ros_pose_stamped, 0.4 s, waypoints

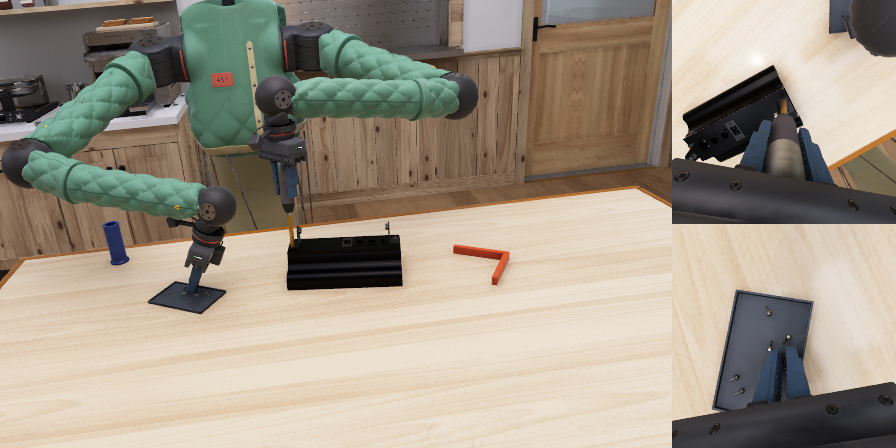R 737 -129 19, -7 -40 -91, -99 15 0, 8. L 713 109 213, 0 -1 -100, -77 -64 0, 31. Base. Camera 1909 113 635, -92 8 -39, 12 99 -8
right_pose: {position: {x: 0.7365, y: -0.1288, z: 0.0191}, orientation: {x: 0.637, y: -0.742, z: 0.134, w: 0.159}}
right_gripper: {position: 0.0077}
left_pose: {position: {x: 0.7126, y: 0.1086, z: 0.2133}, orientation: {x: 0.905, y: -0.425, z: 0.002, w: 0.004}}
left_gripper: {position: 0.0309}
base: {forward: 0.0000, left: 0.0000, turn_left: 0.000}

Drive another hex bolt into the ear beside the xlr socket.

right_pose: {position: {x: 0.7368, y: -0.1289, z: 0.0160}, orientation: {x: 0.637, y: -0.742, z: 0.134, w: 0.159}}
right_gripper: {position: 0.0089}
left_pose: {position: {x: 0.7127, y: 0.1089, z: 0.2091}, orientation: {x: 0.905, y: -0.425, z: 0.002, w: 0.000}}
left_gripper: {position: 0.0209}
